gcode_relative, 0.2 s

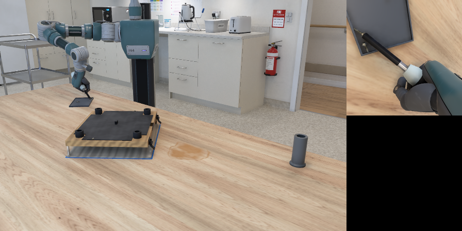R 302 -228 23, -66 27 -70, 41 -65 -64, 0, tips 35 64 103, 20 38 67, 6 37 67, -9 33 63, -22 32 59. Base. Camera 1980 476 472, -94 -13 -32, -13 99 -1

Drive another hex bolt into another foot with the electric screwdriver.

G91 G1 X-2.3 Y10.2 Z-0.1 A0.0 B0.1 C-4.1 S0.0
